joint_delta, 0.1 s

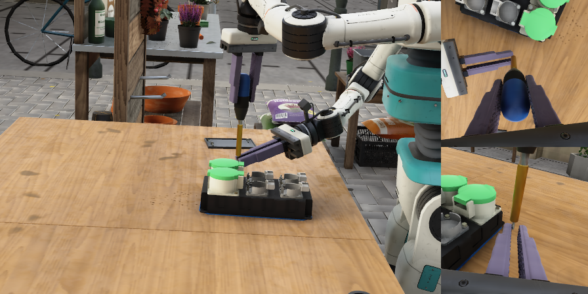R joints 22 29 -77 103 -45 -42 -97, 471 25 827, 82 47 -31, 50 -87 -1, 11. L joints 80 21 -75 92 80 -95 13, 481 37 992, 6 -11 -99, 84 55 0, 36. Torso joints 409. Base. Camera 337 1789 1363, 10 -96 -27, -99 -12 6

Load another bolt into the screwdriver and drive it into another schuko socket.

R503527507535550492497499 L523508516497530465485490 B500500500
